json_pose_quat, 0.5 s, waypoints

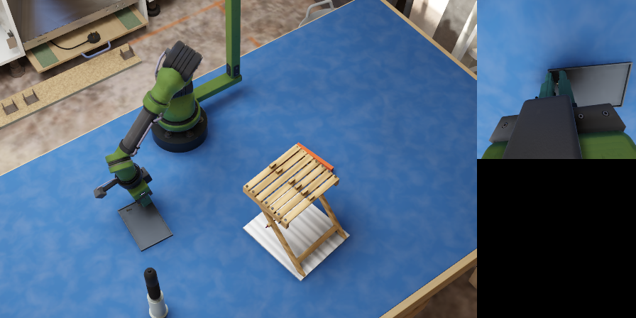R 165 -216 23, -1 20 -98, 100 3 0, 12. Camera 1139 -574 1605, -48 33 -81, 57 82 0
{"arm": {"position": [0.165, -0.216, 0.023], "rotation": [0.072, -0.693, -0.713, -0.071], "gripper": 0.012}}

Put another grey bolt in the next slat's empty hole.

{"arm": {"position": [0.169, -0.216, 0.022], "rotation": [0.069, -0.729, -0.677, -0.074], "gripper": 0.009}}
